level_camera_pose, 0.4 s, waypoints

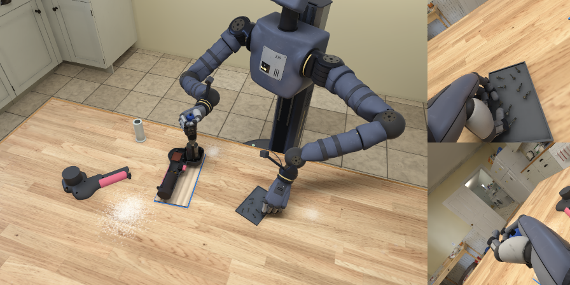R -63 760 822, 24 3 -97, -97 -8 -24, 0, tips 37 64 102, 20 39 69, 5 37 69, -9 33 68, -22 31 67. L 194 1016 698, -15 98 13, 41 -5 91, 7, tips 18 -31 106, 18 -62 108, 6 -43 74, -10 -40 66, -22 -39 59. Base. Camera 1016, 0 70 71, 100 0 0
R484690456524503403403492476000t500500500i500500500m500500500r500500500l500500500 L548754425485598513541495591007t500500500i500500500m500500500r500500500l500500500 B500500500

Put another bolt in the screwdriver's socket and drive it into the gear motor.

R484690455524503403403494476000t496510494i500507483m500507483r500507479l501507478 L549755425486598513541494591010i498494503m500500499r500501500
